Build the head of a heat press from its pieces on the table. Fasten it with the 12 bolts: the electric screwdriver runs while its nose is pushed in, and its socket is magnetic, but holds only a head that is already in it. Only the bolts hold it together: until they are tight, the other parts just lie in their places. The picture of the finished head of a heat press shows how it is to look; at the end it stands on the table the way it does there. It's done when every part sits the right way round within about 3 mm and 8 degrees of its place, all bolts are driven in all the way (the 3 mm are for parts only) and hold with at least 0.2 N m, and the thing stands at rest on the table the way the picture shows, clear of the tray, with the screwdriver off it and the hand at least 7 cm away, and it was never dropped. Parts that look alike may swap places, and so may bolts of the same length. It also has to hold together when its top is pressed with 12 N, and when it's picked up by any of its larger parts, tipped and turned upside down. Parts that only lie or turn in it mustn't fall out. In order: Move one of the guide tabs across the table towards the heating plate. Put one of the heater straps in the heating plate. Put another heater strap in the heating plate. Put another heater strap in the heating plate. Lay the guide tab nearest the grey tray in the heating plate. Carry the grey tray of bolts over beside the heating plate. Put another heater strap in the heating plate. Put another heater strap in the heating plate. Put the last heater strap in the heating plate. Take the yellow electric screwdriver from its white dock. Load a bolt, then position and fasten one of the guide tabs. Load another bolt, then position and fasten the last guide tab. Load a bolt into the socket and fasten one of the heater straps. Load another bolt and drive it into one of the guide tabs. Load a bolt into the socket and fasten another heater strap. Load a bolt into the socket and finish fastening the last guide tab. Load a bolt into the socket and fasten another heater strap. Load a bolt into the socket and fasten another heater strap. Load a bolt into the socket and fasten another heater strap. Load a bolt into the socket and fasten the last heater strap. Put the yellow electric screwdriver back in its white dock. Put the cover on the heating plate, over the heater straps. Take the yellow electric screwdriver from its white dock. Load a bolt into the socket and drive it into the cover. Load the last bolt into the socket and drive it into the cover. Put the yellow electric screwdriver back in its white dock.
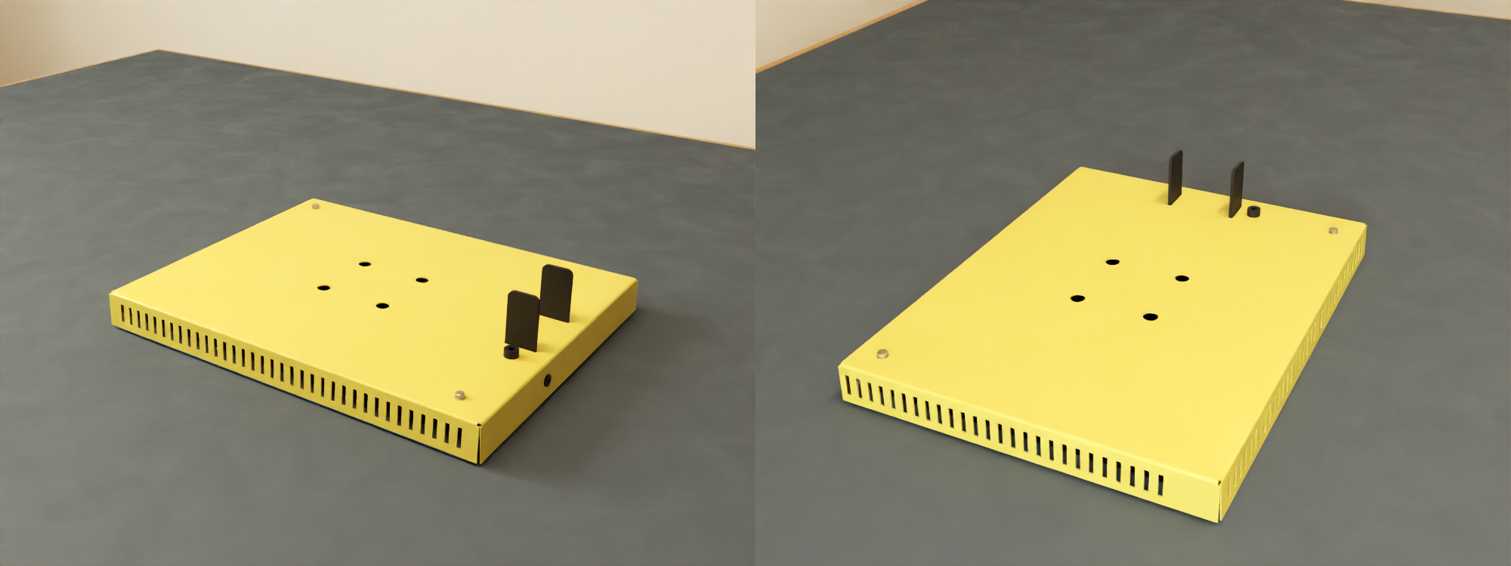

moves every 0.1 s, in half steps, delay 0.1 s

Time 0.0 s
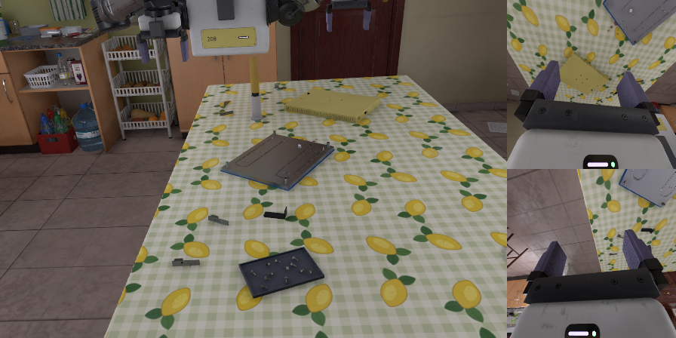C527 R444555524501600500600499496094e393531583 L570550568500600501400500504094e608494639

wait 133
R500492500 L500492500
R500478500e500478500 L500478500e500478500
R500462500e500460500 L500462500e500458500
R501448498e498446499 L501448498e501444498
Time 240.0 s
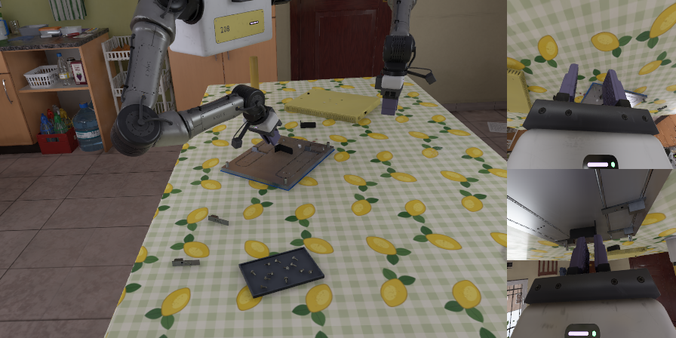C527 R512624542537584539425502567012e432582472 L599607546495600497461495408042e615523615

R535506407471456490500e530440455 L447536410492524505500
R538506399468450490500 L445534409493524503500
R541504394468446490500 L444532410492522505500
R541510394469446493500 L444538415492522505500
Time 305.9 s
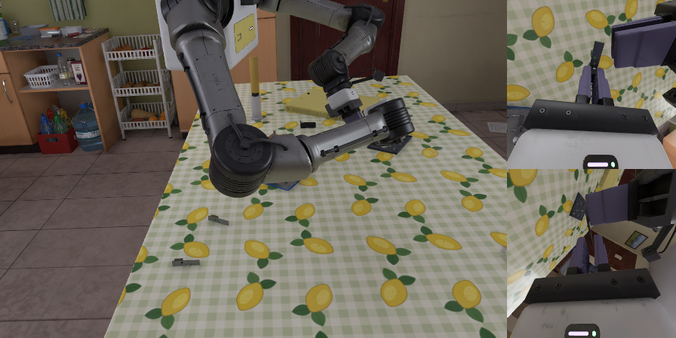C527 R574593486512542590459420543012e495574410 L567600494541580456457474413007e586550585

R497492458484496495500 L490510517504502505500
R500504461472492492500 L478516524510504506500
R504514458459490491500 L462524536515506509500
R504520451443486489500 L445534549522506513500
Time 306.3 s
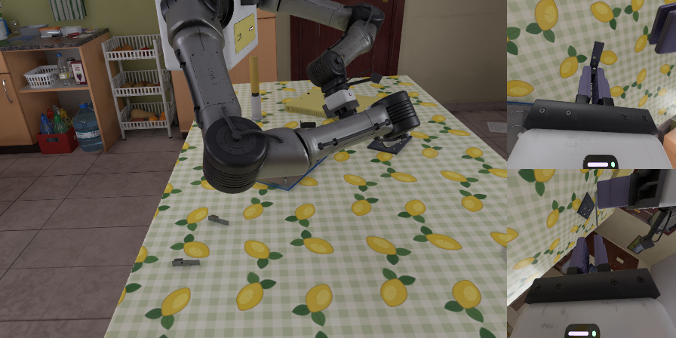C527 R573591477512552585455427551012e493568406 L564603498538582458457476413007e586550587

R505524442435480488500 L434542558526508518500e496512502
R506524436429474490500 L425548567530510520500
R505524433428472492500 L423552570530512523500
R504522435428472496500 L418554570532512524500e489526503
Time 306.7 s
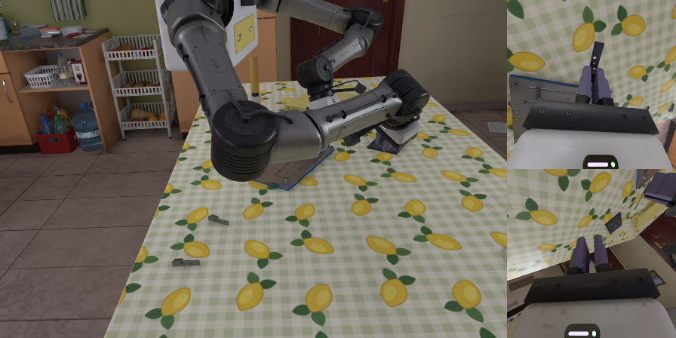C527 R574596466507583556442458570012e498561403 L551611510526592472454486412007e585553588

R503520441434472500500 L419552568529512525500
R505514449445476502500 L427548563526512523500
R504510463458482503500 L437544558523510521500e488528504
R502506478473488502500 L448542543517508515500
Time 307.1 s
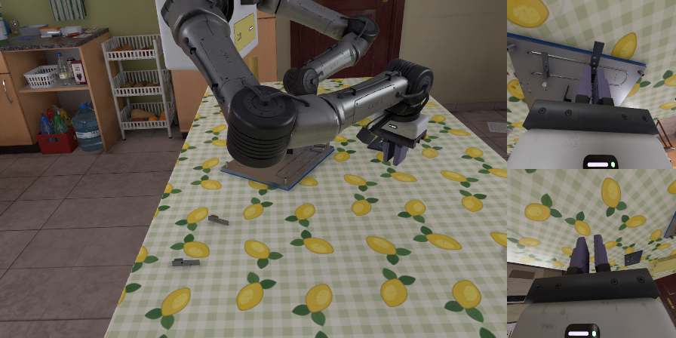C527 R575600453502599514428492569012e505556404 L535622524508599490448496415007e582559590

R501504487485492502500 L464540529513506510500
L479538515
L491530506
L499520502
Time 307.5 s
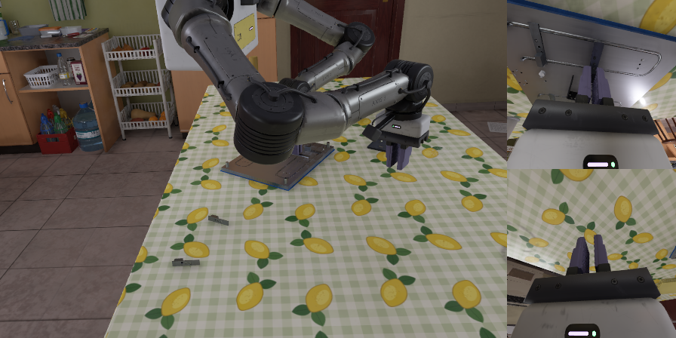C527 R576601449500600500423500564012e508555405 L527630531500600500444500417007e580565590

L499510502
L500504500
L500500500502500501500
hold
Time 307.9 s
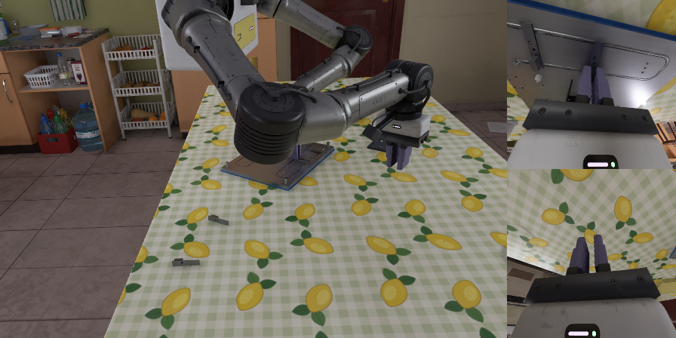C527 R576601449500600500423500564012e508555405 L526633531500600500444500417007e579566590

hold
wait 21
L501502498
L501504498
L501506498
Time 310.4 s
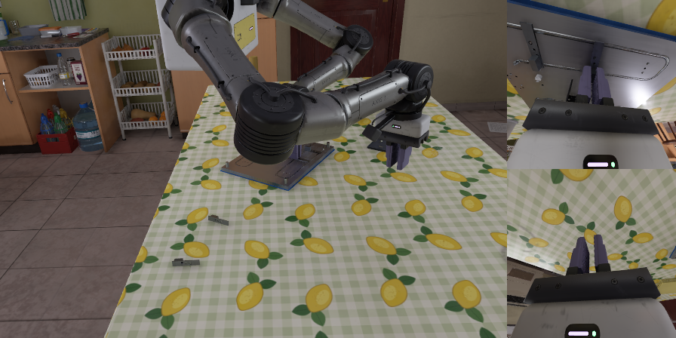C527 R576601449500600500424500564012e508555405 L526633531499600500444500417007e579566590

L501508498
L501508498
L500506500
hold
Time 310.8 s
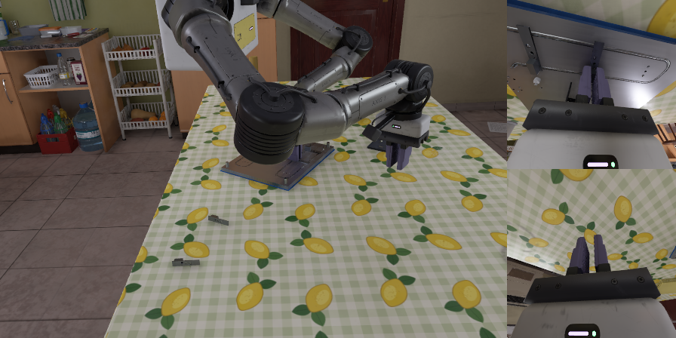C527 R576601449500600500424500564012e508555405 L527635531499600500444500417007e578567590

hold
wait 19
L500504500499500502514
L500502500499500502511
L500502500500500500500
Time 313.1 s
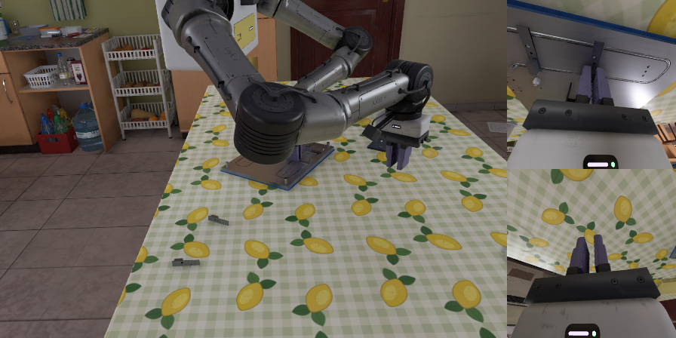C527 R576601449500600500424500564012e508555405 L527635531499600500444499417007e578567590

hold
hold
hold
hold
hold
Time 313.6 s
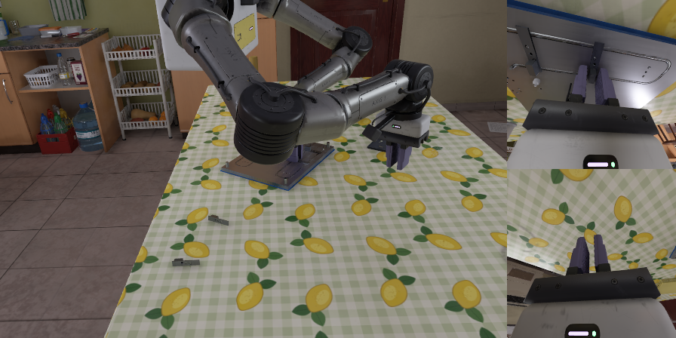C527 R576601449500600500424500564012e508555405 L527635531499600500444499417018e578567590

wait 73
R499502495 L500494500
R497508489499502502532 L502488501
R495518478495504504500 L502476501e509484496
R495528466493506508500 L502466501
R492540451491506511500 L506462506500496500500
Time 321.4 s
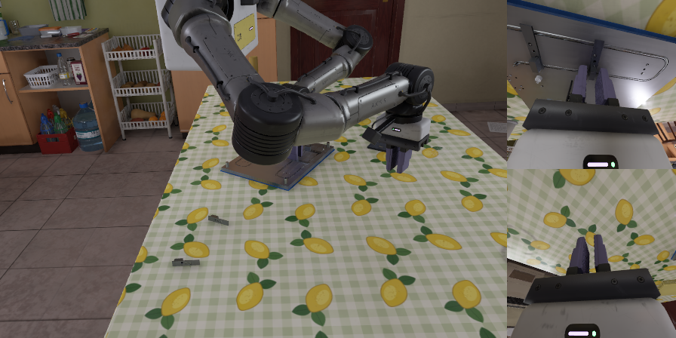C527 R575603447499600499424500565012e507555404 L527632531499600500444499417018e579566590

R491550438489508514500e495498497 L512468512500492500500
R487558429485510517500 L525472524500486500500
R488560423483510516500 L540476538500480500500
R488562423485510514500 L552476553500474500500
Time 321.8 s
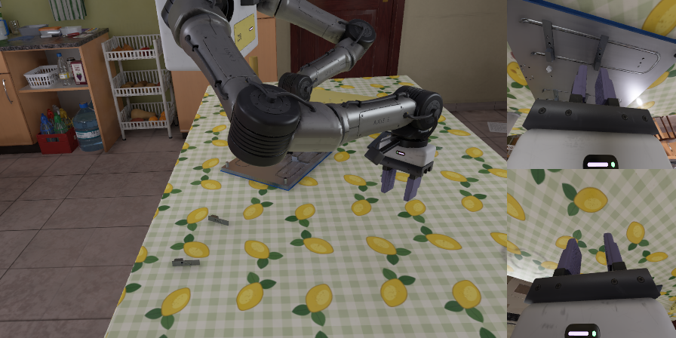C527 R573611437491599493428498569039e506555404 L528626533499600500447499415018e581562594

R486560426485510514500 L562474563500468500500e510460595
R485554435486510512500 L570472570500464500500
R490542447489506510500 L574470571500462500500
R495530462491504506500 L574470571502462501500
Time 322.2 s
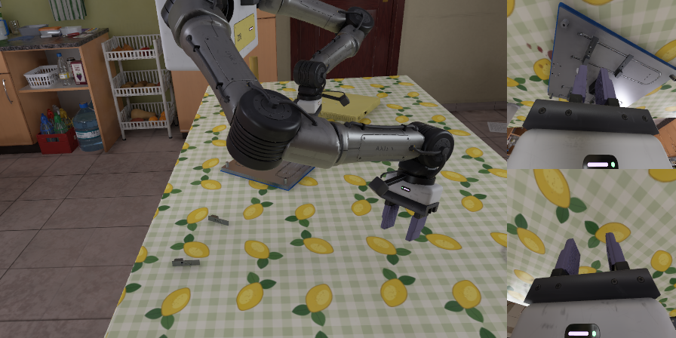C527 R570625419478596482434499575044e506558405 L542620546500600499469499405018e583554614

R496518476495504504500 L574468571502462501500e482448604
R500508488496502502500 L575466569500462500500
R500502496 L578468568500462500500
L577468570501462498500
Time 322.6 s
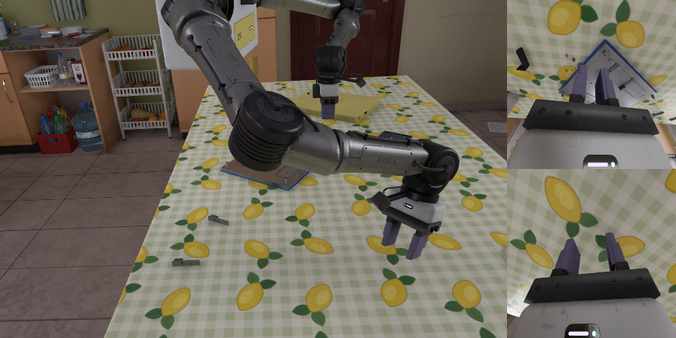C527 R569629414474594479436499577044e507559406 L555614559499600499493499400018e580544636

L571466571501462498500
R500500500 L569466567500464500500e462456571
L568470565500464500500
L561474558500468500500
